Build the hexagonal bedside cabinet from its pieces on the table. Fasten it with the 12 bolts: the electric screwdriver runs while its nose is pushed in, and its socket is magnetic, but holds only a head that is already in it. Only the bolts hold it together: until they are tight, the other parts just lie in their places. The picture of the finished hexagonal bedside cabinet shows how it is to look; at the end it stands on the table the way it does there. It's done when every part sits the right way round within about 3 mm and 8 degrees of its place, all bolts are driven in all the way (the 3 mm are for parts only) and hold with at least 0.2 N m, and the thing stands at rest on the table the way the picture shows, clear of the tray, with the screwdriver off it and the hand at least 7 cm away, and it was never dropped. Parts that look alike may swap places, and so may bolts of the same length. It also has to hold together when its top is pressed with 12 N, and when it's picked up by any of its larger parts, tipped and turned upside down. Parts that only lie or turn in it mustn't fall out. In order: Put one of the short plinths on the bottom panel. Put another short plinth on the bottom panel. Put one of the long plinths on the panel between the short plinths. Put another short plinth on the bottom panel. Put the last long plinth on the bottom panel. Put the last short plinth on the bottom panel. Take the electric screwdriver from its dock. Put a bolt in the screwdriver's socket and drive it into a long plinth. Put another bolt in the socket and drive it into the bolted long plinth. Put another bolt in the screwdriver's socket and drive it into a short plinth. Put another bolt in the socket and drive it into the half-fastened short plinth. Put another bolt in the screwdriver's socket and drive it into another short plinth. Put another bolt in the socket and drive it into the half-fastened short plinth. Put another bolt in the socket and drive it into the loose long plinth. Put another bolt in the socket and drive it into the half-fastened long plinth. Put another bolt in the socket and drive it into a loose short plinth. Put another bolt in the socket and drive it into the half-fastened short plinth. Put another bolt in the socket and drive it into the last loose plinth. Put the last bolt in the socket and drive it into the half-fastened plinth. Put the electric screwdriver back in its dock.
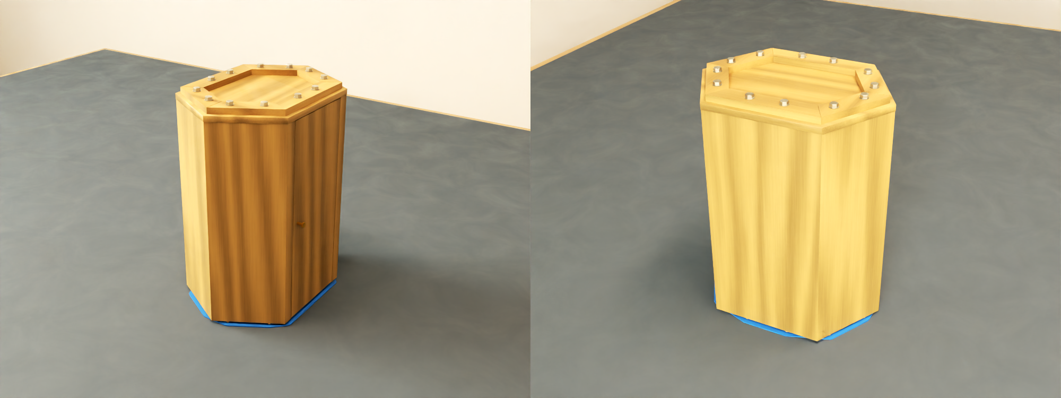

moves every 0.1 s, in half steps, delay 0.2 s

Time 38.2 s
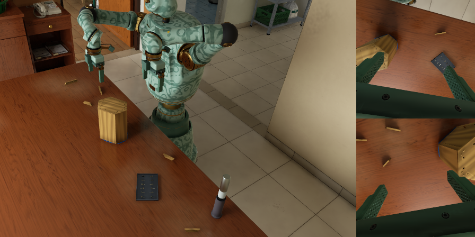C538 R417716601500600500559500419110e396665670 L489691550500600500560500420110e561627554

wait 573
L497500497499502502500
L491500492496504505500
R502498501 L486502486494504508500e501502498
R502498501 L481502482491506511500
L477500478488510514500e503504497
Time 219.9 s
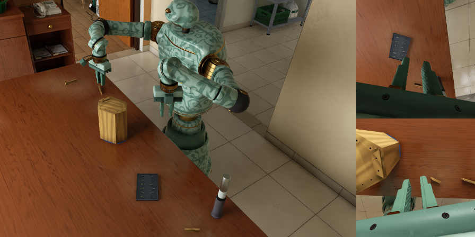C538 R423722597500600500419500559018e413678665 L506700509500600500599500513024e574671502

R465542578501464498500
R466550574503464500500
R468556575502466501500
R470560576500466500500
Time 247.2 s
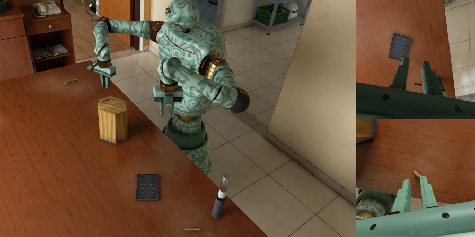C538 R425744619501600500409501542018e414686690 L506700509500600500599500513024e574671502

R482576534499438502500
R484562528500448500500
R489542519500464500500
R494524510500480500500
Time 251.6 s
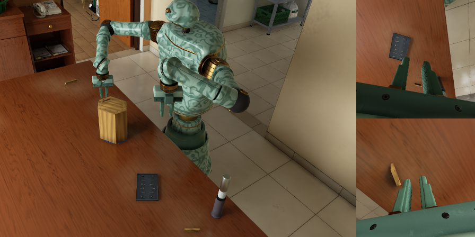C538 R419767629501600500402501479014e417693699 L506700509500600500599500513024e574671502

R539518509
R546524510
R545526509
R533528504
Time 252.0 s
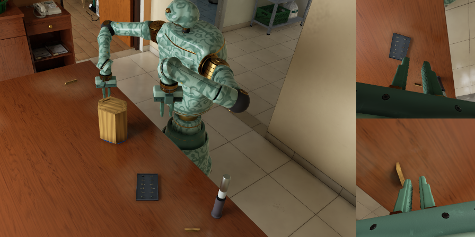C538 R424769630500600500402500479014e417694699 L506700509500600500599500513024e574671502

R517528501
R507526501
R503520503
R503512503
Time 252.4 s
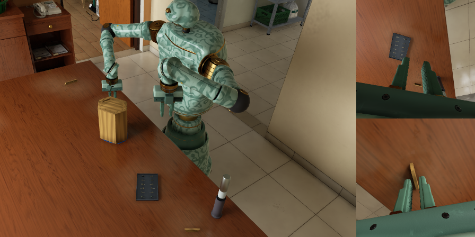C538 R431775631500600500402500479014e418698699 L507700509500600500599500513024e574671502

R506504502
R507500501
R509498502
R509500502
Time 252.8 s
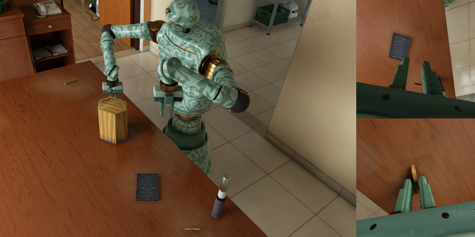C538 R432778632500600500402500479014e418700698 L507700509500600500599500513024e574671502

R506500502
R504500501
R504502501500500500505
R503504500
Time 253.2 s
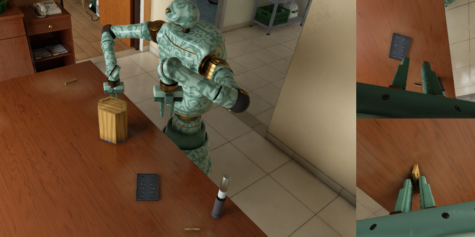C538 R433779632500600500402500479014e418700699 L507700509500600500599500513024e574671502

R500506500500498500504
R500506500
R502508501
R502508501
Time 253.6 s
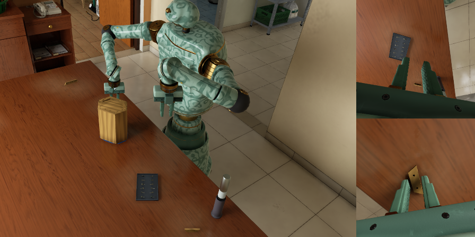C538 R434779632500600500402500478023e418700698 L507700509500600500599500513024e574671502

R504506501
R504504501
R502502501500500500505
hold
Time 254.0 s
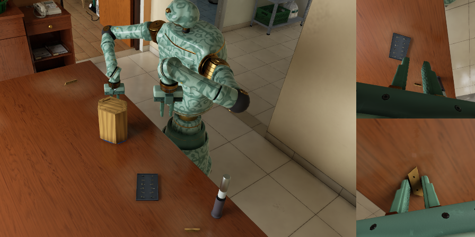C538 R434781632500600500402500478023e418701698 L507700509500600500599500513024e574671502

R500500500500500500497
R500500500500500500481
hold
hold
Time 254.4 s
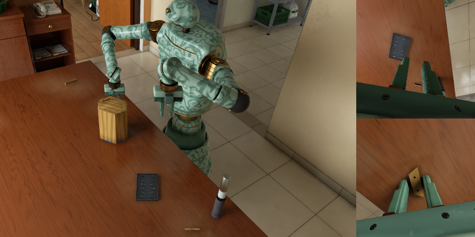C538 R434782632500600500402500478024e418701698 L507700509500600500599500513024e574671502

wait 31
R500494500
R499486502
R500468497
R499450492500502500500
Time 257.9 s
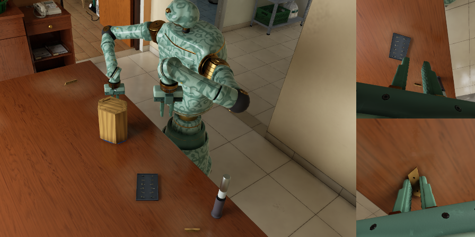C538 R434781632500600500402500478015e418701698 L506700509500600500599500513024e574671502

R497430479
R497416469
R497408463501502498500
R498406465501504498500
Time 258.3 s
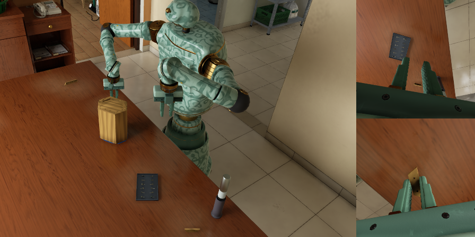C538 R434769629500600500402500479015e417697698 L507700509500600500599500513024e574671502

R498402465
R498398462500502500500
R496400458500502500500
R495406456
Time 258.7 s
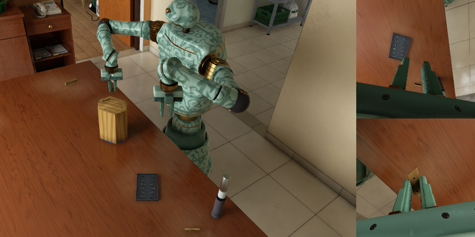C538 R433749622501600500402501481015e415689692 L506700509500600500599500513024e574671502

R494416451500504500500
R497428442
R496446431500502500500
R495462420500502500500
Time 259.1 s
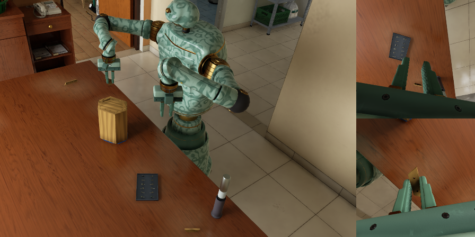C538 R432730612501600500401501483015e413679683 L507700509500600500599500513024e574670502

R492480407
R489492399499504502500
R488496396
R488496396
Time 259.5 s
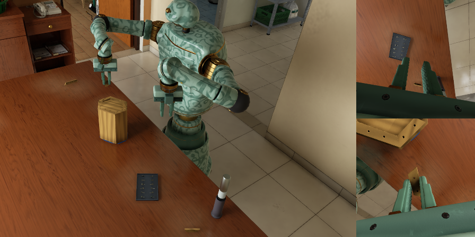C538 R430723594501600501401502484015e414673666 L507700509500600500599500513024e574670502

R490496397499502502500
R491500399
R495516428496502502500
R497536466
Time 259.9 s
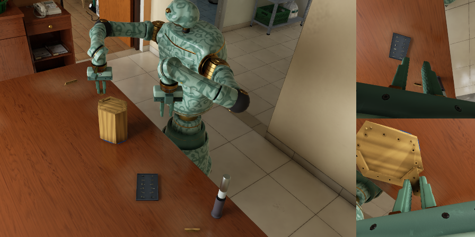C538 R428722572502600502401502486015e420671645 L506700509500600500599500513024e574670502

R498540493
R500528500
R502514501
hold
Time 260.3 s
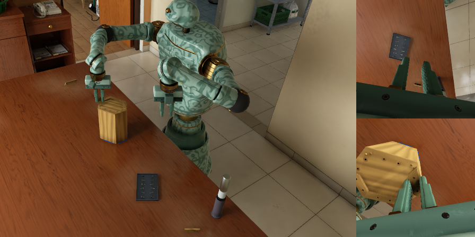C538 R428728565501600500401501487015e424675637 L506700509500600500599500513024e574671502

hold
hold
hold
hold
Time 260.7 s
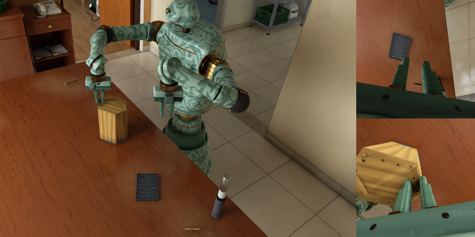C538 R428729565501600500401501487015e423676637 L507700509500600500599500513024e574670502

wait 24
R502500501
R502508501
R502514504
R502514504
R500508503
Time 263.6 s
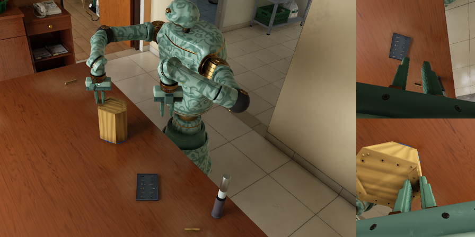C538 R428730565501600500401501487015e423676637 L507700509500600500599500513024e574670502

R502504501502500501500
R503502503
R503502503
R503502503
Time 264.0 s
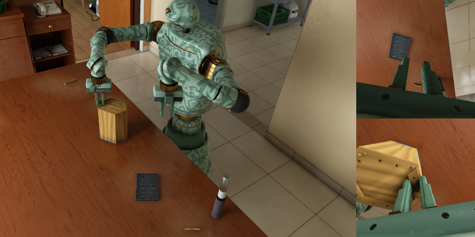C538 R428732565500600500401501487015e423677637 L507700509500600500599500513024e574671502

R502504501
R502504501
hold
hold
hold
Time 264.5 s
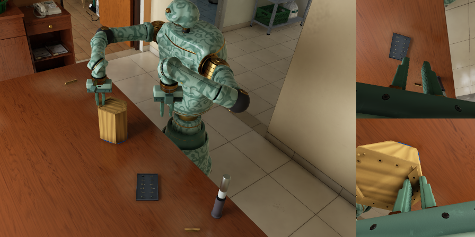C538 R428733565500600500401500487015e423678637 L507700509500600500599500513024e574670502

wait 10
R502502501500500500514
R502502501500500500508
R502500501
hold
R500500500
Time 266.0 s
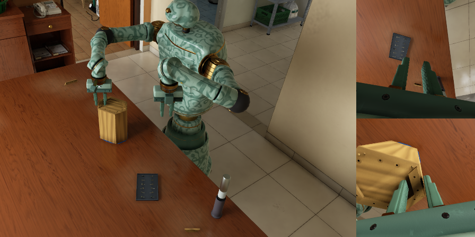C538 R428733565500600500401500487028e423678637 L507700509500600500599500513024e574671502

hold
hold
hold
hold
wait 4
